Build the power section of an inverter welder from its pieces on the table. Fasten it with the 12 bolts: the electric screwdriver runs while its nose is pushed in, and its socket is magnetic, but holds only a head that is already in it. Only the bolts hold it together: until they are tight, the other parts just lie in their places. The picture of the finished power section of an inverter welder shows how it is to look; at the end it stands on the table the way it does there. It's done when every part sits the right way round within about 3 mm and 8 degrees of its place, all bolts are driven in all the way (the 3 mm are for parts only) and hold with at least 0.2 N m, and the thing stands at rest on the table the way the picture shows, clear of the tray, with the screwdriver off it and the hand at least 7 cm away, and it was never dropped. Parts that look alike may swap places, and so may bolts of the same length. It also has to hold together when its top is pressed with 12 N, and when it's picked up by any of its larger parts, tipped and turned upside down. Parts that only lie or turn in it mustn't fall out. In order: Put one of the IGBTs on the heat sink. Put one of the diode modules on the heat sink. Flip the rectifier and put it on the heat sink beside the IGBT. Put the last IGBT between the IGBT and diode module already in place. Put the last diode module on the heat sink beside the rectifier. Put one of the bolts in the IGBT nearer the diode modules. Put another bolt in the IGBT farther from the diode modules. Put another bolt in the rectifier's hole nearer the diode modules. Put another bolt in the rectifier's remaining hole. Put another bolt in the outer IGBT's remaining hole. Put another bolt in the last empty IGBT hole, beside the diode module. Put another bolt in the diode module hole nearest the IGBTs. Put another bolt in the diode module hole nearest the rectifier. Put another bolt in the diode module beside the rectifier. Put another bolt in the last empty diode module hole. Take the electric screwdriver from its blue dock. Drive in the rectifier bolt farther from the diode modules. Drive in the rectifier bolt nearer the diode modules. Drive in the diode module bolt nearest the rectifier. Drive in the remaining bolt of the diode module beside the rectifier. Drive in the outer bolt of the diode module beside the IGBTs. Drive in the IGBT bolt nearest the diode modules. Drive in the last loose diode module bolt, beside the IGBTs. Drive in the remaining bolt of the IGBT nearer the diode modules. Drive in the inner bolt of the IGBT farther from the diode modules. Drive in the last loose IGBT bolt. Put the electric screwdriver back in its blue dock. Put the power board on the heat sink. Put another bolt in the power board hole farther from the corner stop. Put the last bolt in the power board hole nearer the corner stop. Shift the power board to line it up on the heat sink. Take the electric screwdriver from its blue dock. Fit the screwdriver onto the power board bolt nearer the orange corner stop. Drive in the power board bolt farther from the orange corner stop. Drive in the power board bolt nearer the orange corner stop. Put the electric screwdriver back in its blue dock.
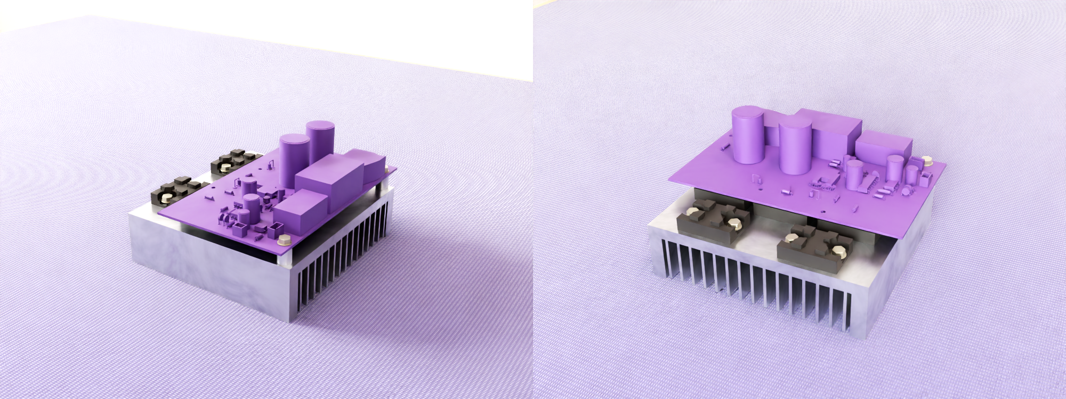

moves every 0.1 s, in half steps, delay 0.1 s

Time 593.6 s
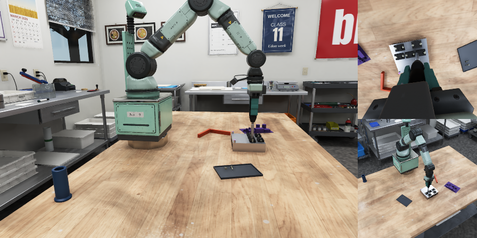C512 R579550504500600501484501401033e523433513

R498510499
hold
R498510499
R498510499
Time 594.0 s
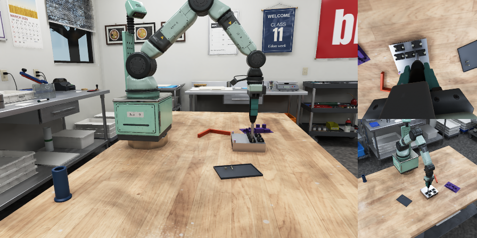C512 R579551504500600501484501401033e523433513

R498512499
hold
hold
R497512498
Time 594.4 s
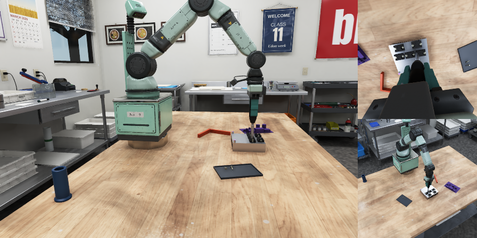C512 R579551504500600500484500401033e523433513

hold
R498512499
R498512499
hold
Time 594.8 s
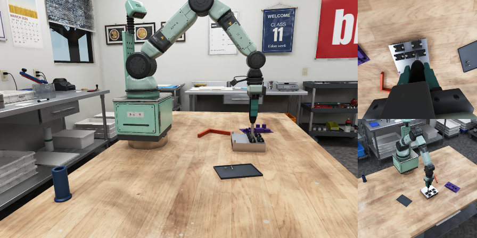C512 R579552504500600500484501401033e524433513

hold
R498512499
hold
R498512499
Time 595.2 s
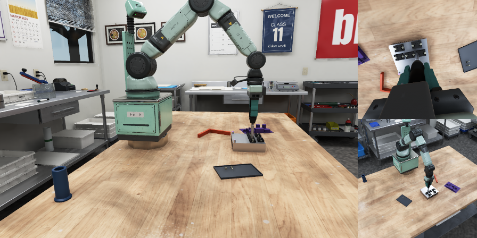C512 R579552504500600500484501401033e524434513

hold
R497514498
hold
hold
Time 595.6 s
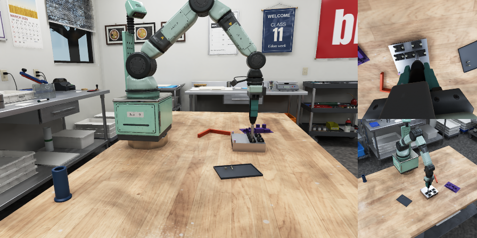C512 R579552504500600501484501401033e524434513

hold
hold
hold
hold
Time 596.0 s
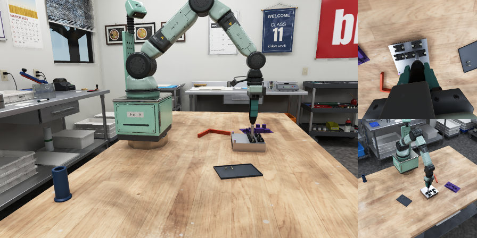C512 R579552504500600501484501401033e524434513

hold
hold
hold
hold
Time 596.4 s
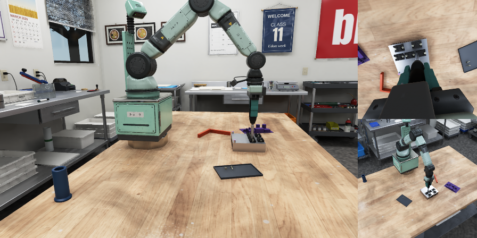C512 R579552504500600501484501401033e524434513

hold
hold
hold
hold
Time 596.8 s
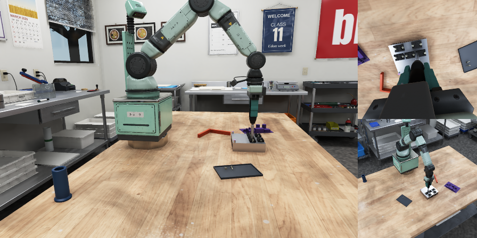C512 R579552504500600501484501401033e524434513

hold
hold
hold
hold
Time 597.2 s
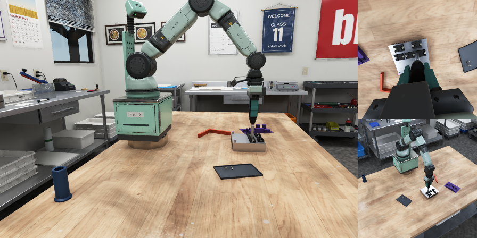C512 R579552504500600501484501401033e524434513

hold
R498510499
R498504499
R498496496
R498486496
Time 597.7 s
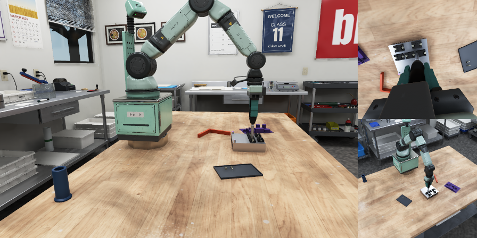C512 R579552505500600500484500401033e524434513

R497480489
R496476479
R495480469
R493490468
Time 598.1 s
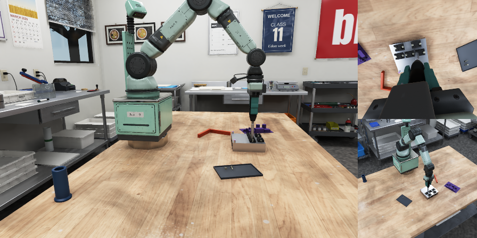C512 R578549502500600501484501401033e522432512

R493498468
R494502478
R499504490
R500504496
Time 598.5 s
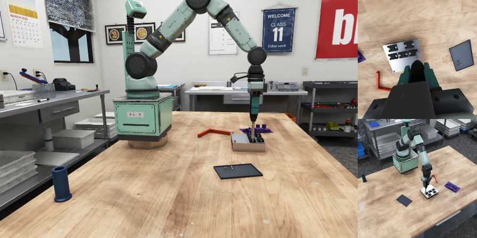C512 R577548497500600500484500401033e521431510

R501506498
R500506500
R499506502
hold
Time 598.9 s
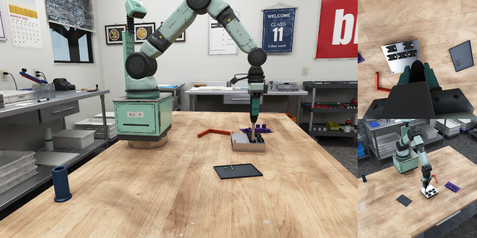C512 R577549496500600500484500401033e521432509

R501504503
hold
R500504504
R500504504
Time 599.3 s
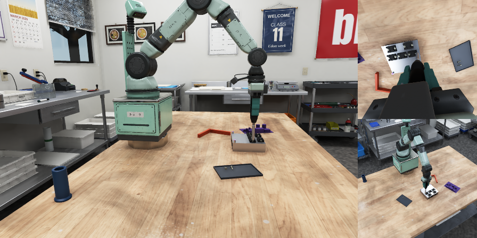C512 R577549496500600500484500401033e522432509

R500506504
R498510503
R498512503
R499512502
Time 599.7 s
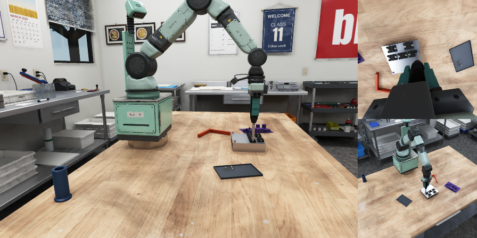C512 R578549497500600500484500401033e522432510

hold
R500510500
hold
hold
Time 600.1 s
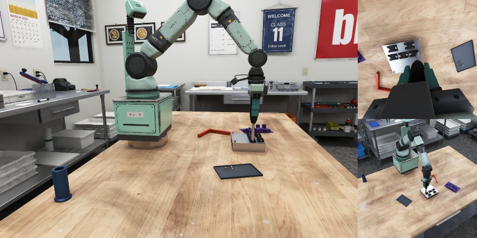C512 R578550497500600501484501401033e522433509

hold
hold
hold
R498506499
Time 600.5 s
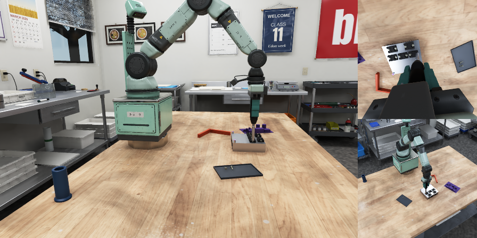C512 R578551497500600501484501401033e522433509

R498510499
hold
R498510499
R498510499
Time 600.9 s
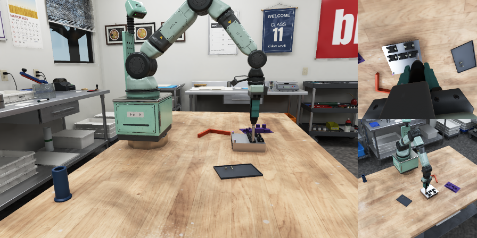C512 R578551497500600501484501401033e523433509

R498512499
hold
hold
R498512499
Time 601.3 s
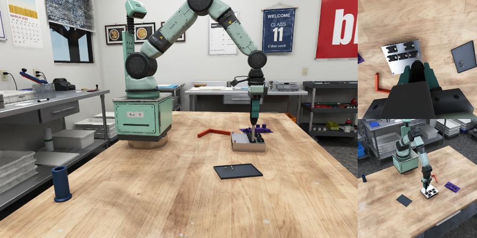C512 R578551497500600501484501401033e523433509

hold
hold
R497512498
hold
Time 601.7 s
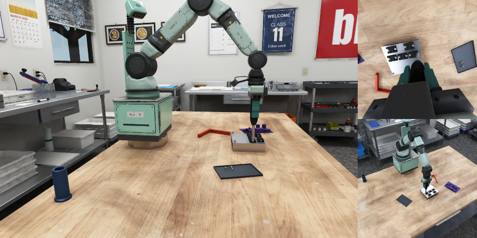C512 R578552497500600501484501401033e523434509

R498512499
R498512499
hold
R497512498
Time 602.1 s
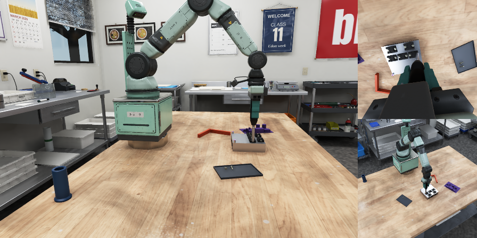C512 R578552497500600501484501401033e523434509

hold
R498514499
hold
hold
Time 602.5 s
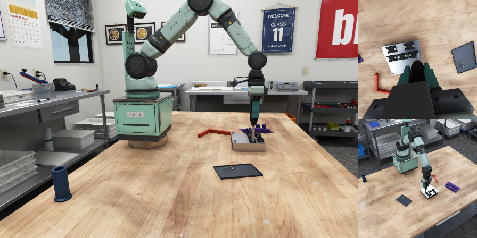C512 R578552497500600501485501401033e523434509

R497512498
hold
hold
R498514499
